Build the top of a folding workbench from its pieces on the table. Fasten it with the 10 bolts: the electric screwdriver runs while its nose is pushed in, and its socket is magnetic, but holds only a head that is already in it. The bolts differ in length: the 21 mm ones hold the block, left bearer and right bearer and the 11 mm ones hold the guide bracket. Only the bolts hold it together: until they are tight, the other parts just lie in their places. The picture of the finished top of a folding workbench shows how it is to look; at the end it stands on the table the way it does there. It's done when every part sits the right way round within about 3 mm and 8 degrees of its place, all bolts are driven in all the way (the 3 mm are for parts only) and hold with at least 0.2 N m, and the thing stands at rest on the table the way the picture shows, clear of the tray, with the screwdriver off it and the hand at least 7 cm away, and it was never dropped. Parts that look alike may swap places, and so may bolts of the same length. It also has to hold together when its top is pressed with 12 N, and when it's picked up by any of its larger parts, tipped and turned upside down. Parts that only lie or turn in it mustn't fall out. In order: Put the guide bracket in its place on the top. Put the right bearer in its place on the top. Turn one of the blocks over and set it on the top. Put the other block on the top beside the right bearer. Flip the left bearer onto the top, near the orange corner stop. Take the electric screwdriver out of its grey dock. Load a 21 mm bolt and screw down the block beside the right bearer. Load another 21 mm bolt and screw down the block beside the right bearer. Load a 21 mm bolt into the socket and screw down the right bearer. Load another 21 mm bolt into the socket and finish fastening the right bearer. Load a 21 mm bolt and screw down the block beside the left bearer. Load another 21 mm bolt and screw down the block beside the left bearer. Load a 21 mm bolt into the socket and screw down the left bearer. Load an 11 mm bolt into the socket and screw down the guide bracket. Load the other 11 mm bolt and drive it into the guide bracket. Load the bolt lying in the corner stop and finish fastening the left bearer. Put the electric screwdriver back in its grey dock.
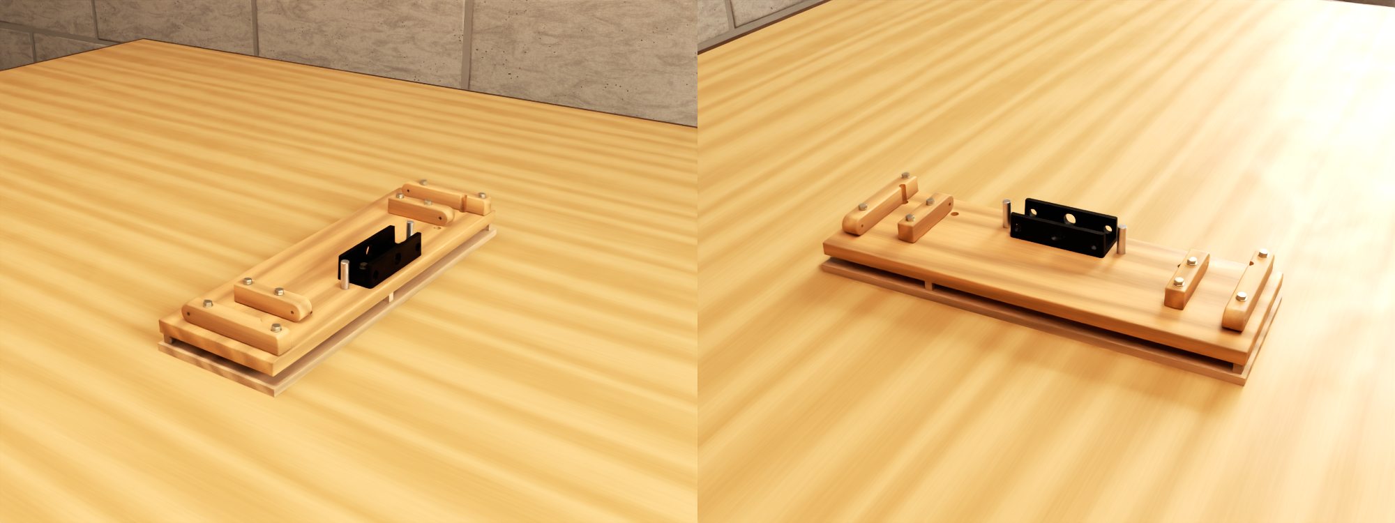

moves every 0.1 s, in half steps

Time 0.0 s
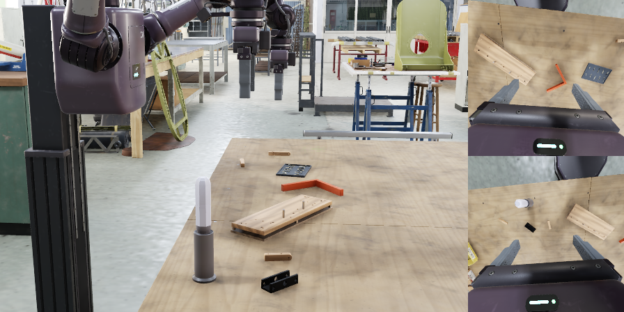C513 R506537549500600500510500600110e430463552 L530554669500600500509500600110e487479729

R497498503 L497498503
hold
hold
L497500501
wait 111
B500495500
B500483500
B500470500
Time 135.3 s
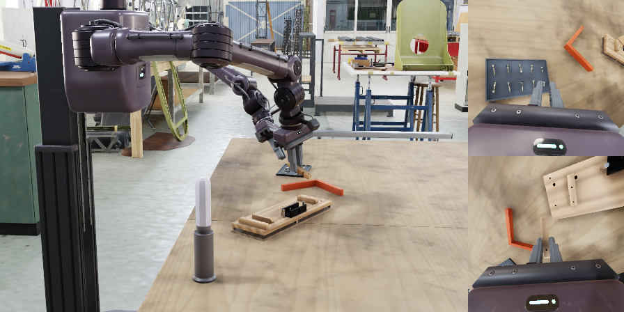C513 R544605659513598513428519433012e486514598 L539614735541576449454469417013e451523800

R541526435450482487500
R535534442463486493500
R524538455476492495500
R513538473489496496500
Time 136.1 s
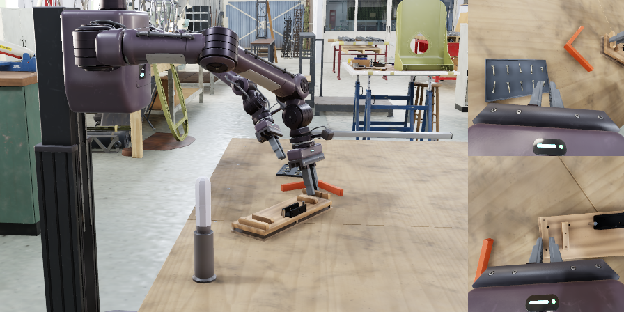C513 R554618645520597484438500422012e489518612 L539614735541576449454469417013e451523800

R496500499
hold
hold
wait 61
L499500502505500506500
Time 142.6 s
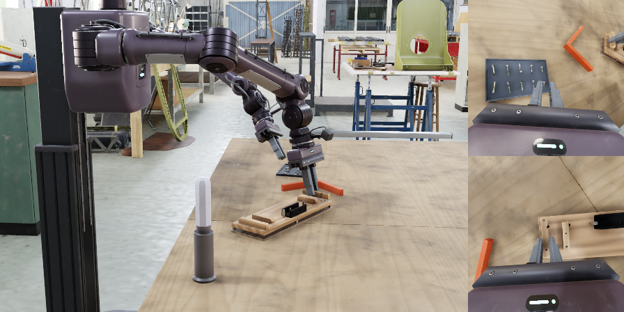C513 R553618645520597484437500422012e489518612 L539614735541576449454469417013e451523800

R499500497498502499500 L502506507511498512500
R499502497 L506510508521496519500
R497504497 L505514510530494530500
R497506497 L504516508538492539500
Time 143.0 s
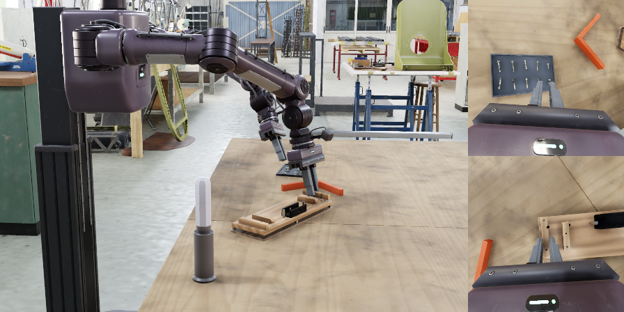C513 R554619645520596483437499423012e489519613 L540616737530588463461476411013e460522796

R497508497 L503518505546492541500
R496506499 L503518505545492539500
L499516502538492533500e594492412
Re500500513 L496516501526494523500
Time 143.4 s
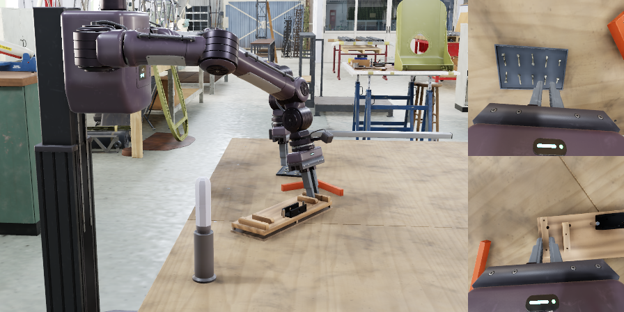C513 R554620645521596482437499423012e489520613 L541621738504600494471495405013e481520780

L498516499514498510500e534506458
Re500502513 L496516499506500502500
Le507512492
hold
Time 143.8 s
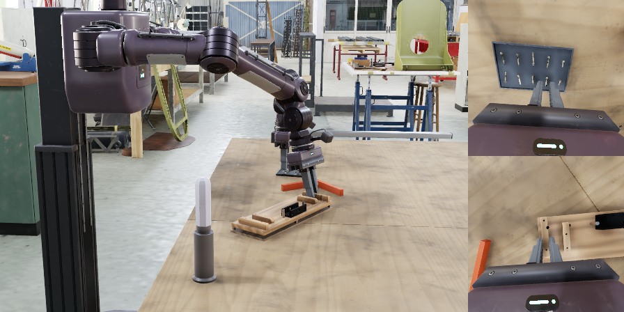C513 R554620645520596482437499422012e489519614 L541624739500600500472500404013e485520774

hold
hold
hold
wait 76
R499500497500500500515
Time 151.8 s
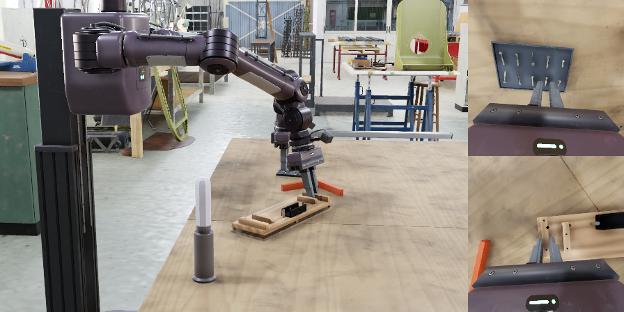C513 R553620645520596483437499422012e489520613 L541624739500600500472500404013e485521775

R499500497500500500514
hold
hold
hold
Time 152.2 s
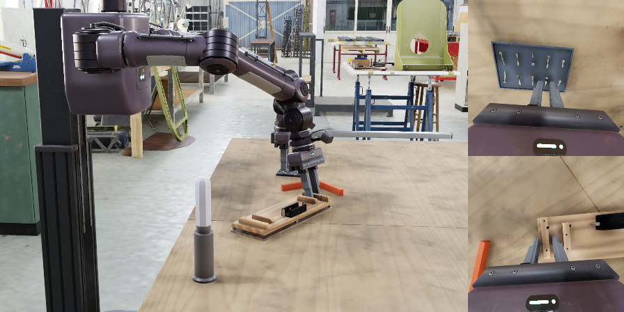C513 R554620645520596483437499422026e489520614 L541624739500600500472500404013e485521775

R496498499
R496494499 L498500499
R497480497 L498506499500502500500
R492464493 L496510499500504500500
R477454478503502499500 L496510499
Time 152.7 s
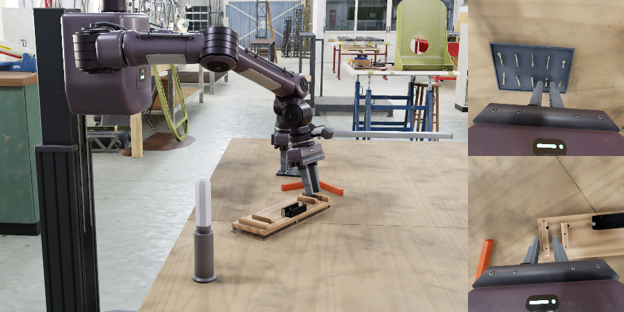C513 R553616645520596483437499422026e489517612 L541625739500600500470500405013e485522774

R463450464503504497500e492458439 L498510499500500500494
R447456448506508495500 Le505506491
R437466439510512495532
R435476434515518492500
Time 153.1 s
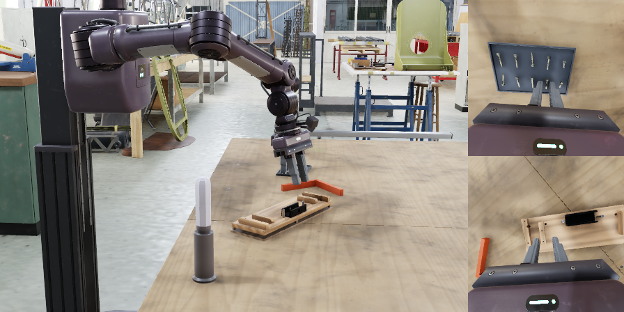C513 R542607634523596486433505426026e484509592 L541626739500600500470500404013e485522774

R437480434518522489500e446486391
R435484434521524488500
R433484433523526488500
R433486433526528489500
